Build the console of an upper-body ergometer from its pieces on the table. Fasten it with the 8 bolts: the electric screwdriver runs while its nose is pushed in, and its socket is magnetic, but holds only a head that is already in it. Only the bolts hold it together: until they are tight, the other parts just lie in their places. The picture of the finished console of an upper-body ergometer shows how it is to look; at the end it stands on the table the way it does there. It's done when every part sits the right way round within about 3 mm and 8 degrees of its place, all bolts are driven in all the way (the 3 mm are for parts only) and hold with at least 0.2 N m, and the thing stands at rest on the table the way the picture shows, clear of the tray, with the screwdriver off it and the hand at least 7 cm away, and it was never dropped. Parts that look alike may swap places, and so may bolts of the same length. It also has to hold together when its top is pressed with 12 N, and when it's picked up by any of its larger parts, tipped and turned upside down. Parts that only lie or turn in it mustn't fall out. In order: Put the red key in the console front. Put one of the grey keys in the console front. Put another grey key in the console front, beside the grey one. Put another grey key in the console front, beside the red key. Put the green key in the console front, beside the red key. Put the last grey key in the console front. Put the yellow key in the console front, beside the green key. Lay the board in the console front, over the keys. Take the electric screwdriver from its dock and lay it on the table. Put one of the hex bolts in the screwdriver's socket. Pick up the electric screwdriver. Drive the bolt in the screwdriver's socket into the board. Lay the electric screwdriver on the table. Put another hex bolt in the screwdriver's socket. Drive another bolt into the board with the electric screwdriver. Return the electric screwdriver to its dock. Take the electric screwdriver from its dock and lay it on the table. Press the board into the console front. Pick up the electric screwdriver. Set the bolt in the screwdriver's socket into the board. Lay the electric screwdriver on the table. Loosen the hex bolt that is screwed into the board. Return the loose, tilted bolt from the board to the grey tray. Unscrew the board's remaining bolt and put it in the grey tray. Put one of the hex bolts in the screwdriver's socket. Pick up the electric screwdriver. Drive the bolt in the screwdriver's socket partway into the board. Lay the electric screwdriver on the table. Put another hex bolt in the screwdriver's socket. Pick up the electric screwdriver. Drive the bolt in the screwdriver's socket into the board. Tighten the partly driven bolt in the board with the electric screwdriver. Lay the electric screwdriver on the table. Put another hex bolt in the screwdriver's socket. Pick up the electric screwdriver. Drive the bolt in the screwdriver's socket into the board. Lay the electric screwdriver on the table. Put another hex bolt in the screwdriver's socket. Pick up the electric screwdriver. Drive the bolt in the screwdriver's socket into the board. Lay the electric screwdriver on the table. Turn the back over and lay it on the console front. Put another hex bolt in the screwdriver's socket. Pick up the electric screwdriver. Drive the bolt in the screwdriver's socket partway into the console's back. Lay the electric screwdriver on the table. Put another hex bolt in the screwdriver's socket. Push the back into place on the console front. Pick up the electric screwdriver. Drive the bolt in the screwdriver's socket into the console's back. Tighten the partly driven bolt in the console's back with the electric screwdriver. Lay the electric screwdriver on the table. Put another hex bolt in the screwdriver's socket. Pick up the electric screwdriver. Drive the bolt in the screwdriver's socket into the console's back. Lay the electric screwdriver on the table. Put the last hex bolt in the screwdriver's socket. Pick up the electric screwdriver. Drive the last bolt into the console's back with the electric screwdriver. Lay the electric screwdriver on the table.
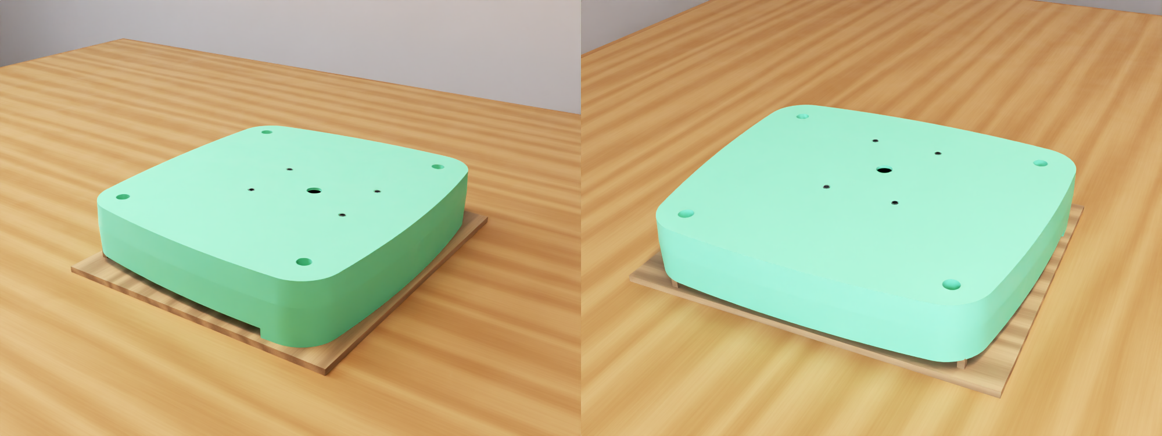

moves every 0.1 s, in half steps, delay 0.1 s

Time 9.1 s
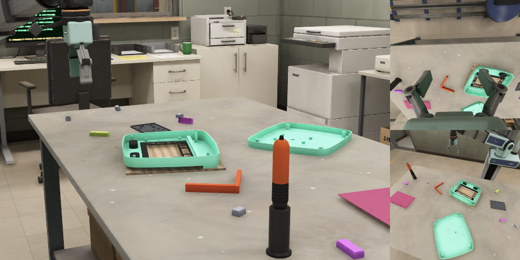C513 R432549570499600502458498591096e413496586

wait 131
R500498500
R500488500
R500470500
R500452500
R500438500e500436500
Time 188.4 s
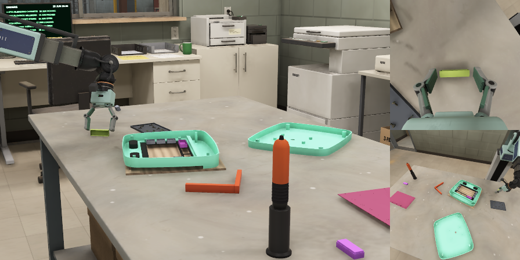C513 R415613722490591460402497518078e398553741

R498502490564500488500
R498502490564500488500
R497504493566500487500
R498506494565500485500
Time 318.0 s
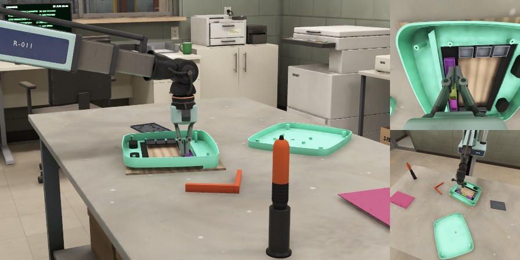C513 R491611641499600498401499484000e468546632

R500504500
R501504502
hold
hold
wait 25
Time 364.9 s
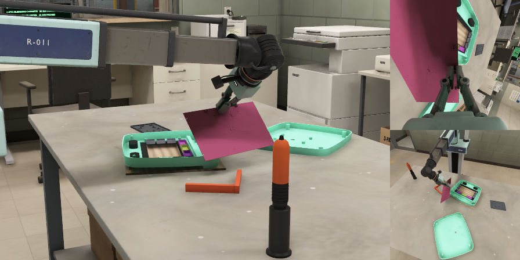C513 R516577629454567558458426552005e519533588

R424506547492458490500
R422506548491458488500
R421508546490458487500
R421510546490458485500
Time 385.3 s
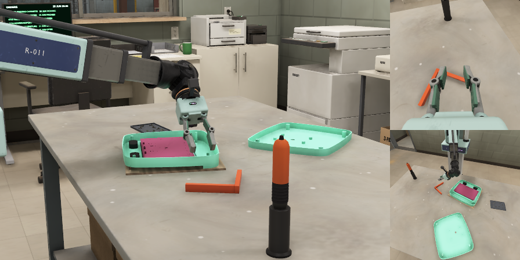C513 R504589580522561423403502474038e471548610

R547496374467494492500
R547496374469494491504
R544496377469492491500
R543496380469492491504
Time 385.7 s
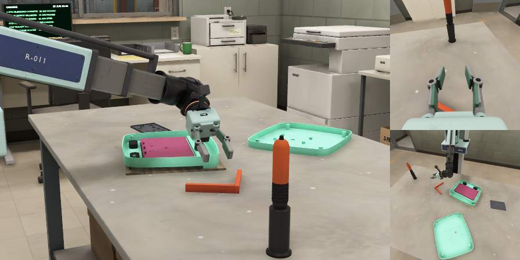C513 R513588555528542413405501470045e475555595

R545496379467492492500
R547498379467492492504
R548498376469494491500
R546498377469492491504
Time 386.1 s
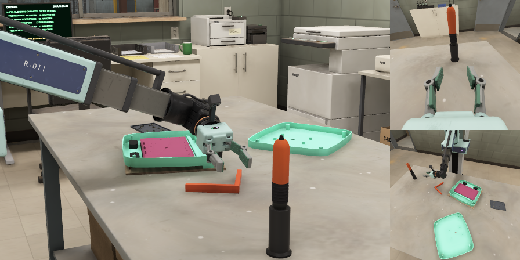C513 R520587537532525409406500467053e479563580

R545498379469492491500
R541498385471494492500
R533498408476494494500
R524498435483496496500
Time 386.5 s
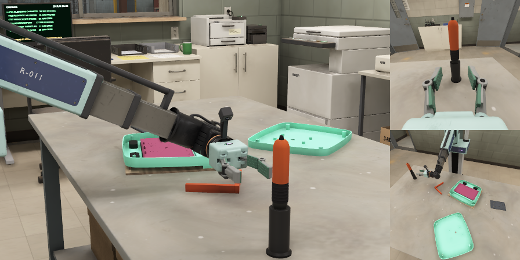C513 R529586514537505407407499463057e483572563

R514498464
R509500484495498498504
hold
R500502500500500500500
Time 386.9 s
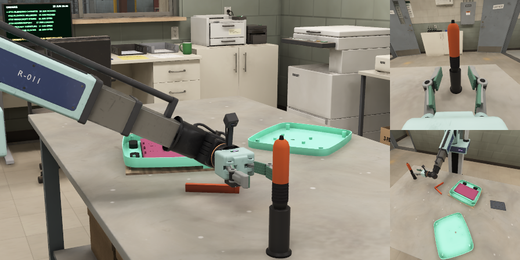C513 R531586507538499408408498462060e485575556

R500500500500500500496
R500500500
R500500500500500500500
hold
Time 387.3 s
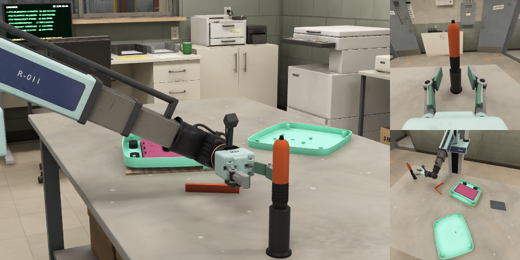C513 R531586507538498408408498462056e485576555

hold
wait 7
R504500488
R509500475
R518500459
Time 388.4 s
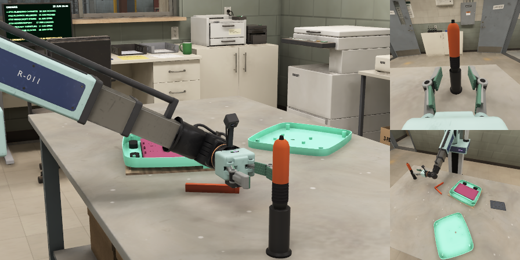C513 R531586507538499408408498462057e485576555

R523500450
R524500446
R522500446
R519500454
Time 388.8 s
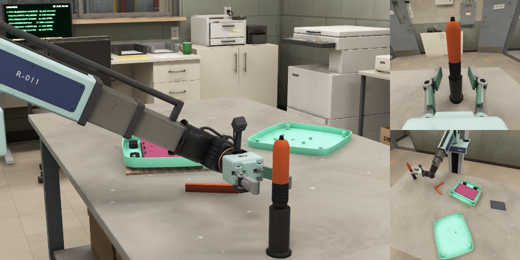C513 R535586498538499408408498462057e489576549

R515500462
R509500475
hold
hold
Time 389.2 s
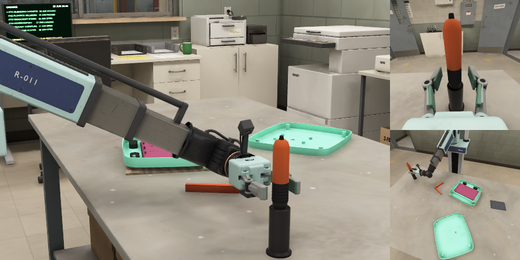C513 R538586492538499408408498462057e491576543

R500500500500500500460
R500500500500500500460
R500500500500500500460
R501500502500500500460
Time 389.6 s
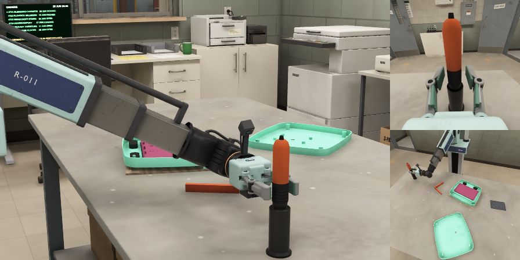C513 R538586492538499408408498462034e491576542

R498500501500500500490
R498500501500500500490
R498500501500500500490
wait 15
R498492501
R497476499
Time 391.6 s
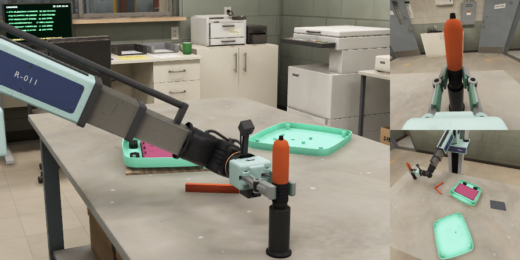C513 R538586492539498408408499461029e491576542

R499456498
R500438500
R500422500
R498404501
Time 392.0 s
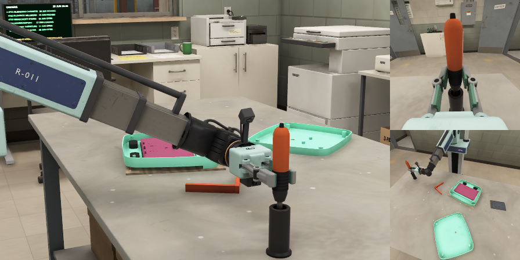C513 R538580492539499408408498461029e491570542

R498394501
R500392500
R501402502
R501420502
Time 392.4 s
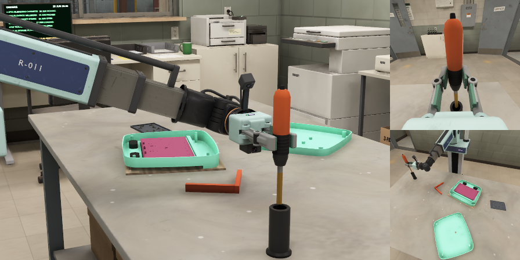C513 R538561492539499408408498461029e490556542

R501446502
R500472500
hold
hold
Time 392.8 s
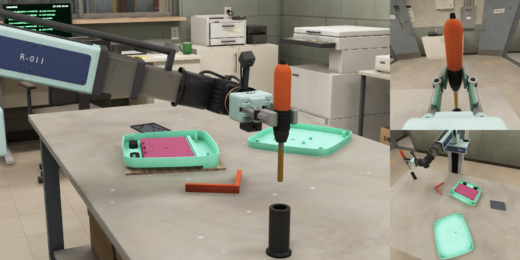C513 R538552492539499408408498461029e489547542

hold
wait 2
B500505500
B501517500
B501529501
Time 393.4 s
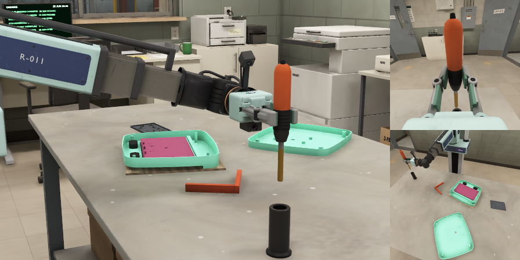C513 R538552492539499408408498461029e489547542

B500532501
B500523500
hold
hold
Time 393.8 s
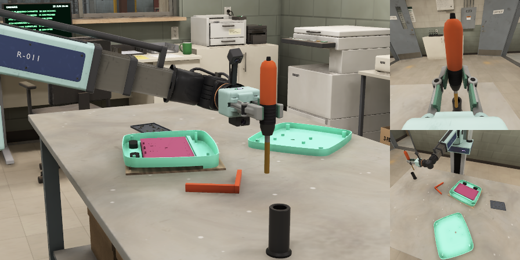C513 R533552504539499408408498461029e484547553

hold
hold
hold
hold
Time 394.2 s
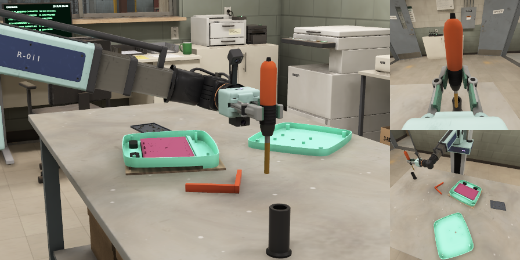C513 R533552503539499408408498461029e485547553

hold
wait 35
R493502509503500501500
R484506525505500502500
R468512551510500505500
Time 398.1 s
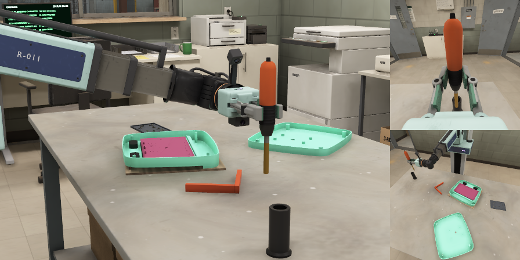C513 R533552504539500408408498461029e484547553

R454520576516500507500
R441528596521500509500
R434530605523500510500
R431532609525500509500
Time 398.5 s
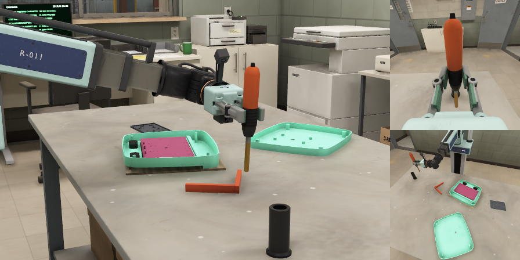C513 R526556515539508408408498461029e478545563

R431530609525500509500
R431530609525502509500
R433528610523502510500
R434528612524502512500
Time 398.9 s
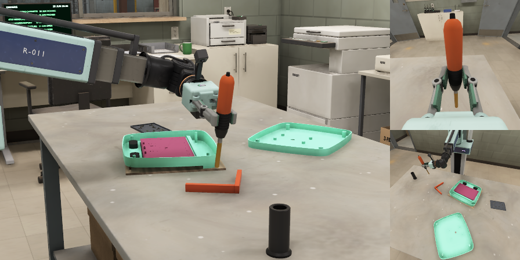C513 R512562536538526411408498460029e467542577

R434528612524500512500
R434530612526500511500
R435528613525500509500
R435528613525500509500
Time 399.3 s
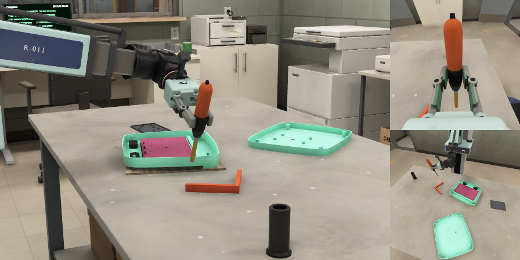C513 R501568555536541416408498460029e459539590

R434530612526500511500
R431532610526502511500
R430534611526502511500
R430534611526502511500
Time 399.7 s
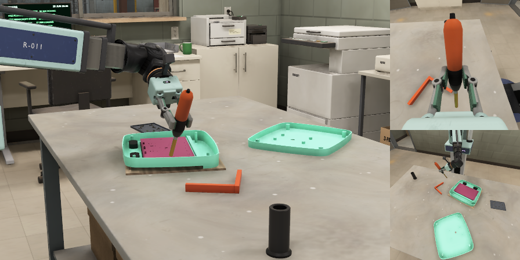C513 R491573572533553422409498460029e451537603

R431532610526500511500
R435530609526500511500
R436532611525500509500
R436534611523500510500
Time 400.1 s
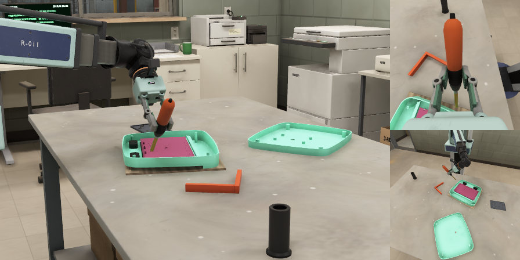C513 R477579594529568432409498459029e443535614

R434534612524500512500
R432532612526500511500
R430530613526500511500
R430530613526502511500
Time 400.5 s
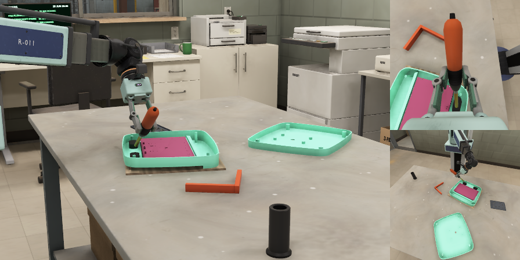C513 R467585610525577441409498459029e436535626

R430528613526502511500
R431528615526500511500
R430526613526500511500
R430526613526500511500
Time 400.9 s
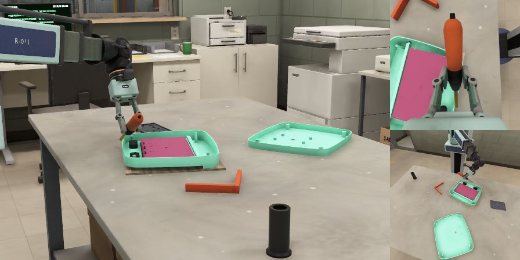C513 R453591632519587455409498459029e429535637

R430528613526500511500
R431530615526500511500
R432532617526500511500
R434530616526500511500
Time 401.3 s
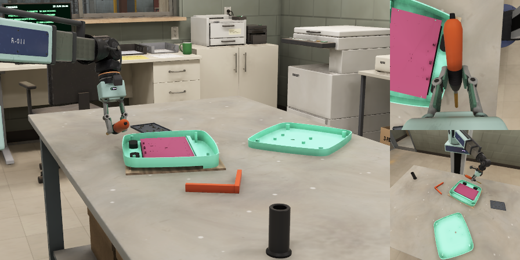C513 R441596652513594468409498458029e422536648

R434528616526500511500
R433528614526500511500
R433528614526500511500
R434528612526500511500
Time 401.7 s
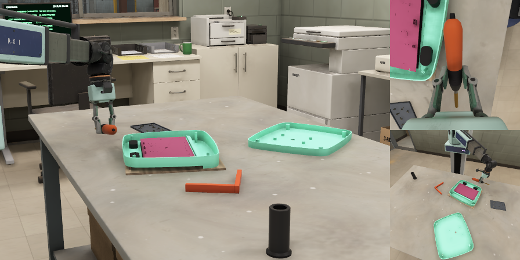C513 R429601672507598482409498458029e415539659

R439526608524502512500
R449530589519500510500
R464536561513500506500
R481542533508500503500
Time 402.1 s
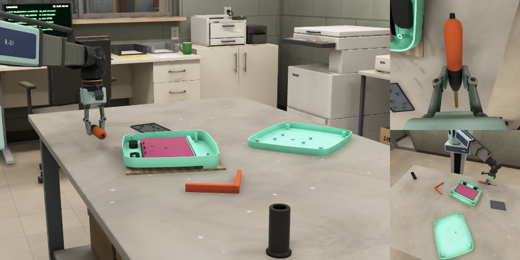C513 R418607689501600494409498458029e410542668

R491546514
R498540505
R499528503
R500516500
